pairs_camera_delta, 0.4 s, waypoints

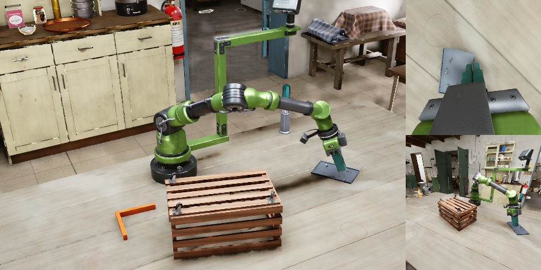R 474 107 1747, 41 85 33, -21 44 -87, 6. Camera 981, -4 -89 -46

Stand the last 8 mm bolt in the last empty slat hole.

position x=-59 y=-5 z=-55 rotation rx=-5.1 ry=+30.1 rz=+0.4 grip=-6
